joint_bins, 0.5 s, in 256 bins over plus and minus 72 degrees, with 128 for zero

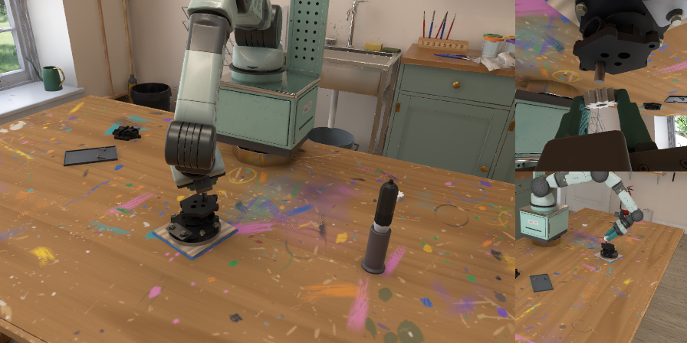R joints -13 65 3 74 -12 87 -24, 425 46 123, -64 -34 -69, 63 -74 -21, 36. Camera 1057 463 545, -80 -37 -47, -43 90 3

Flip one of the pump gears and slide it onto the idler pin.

129 130 128 127 130 127 130 70
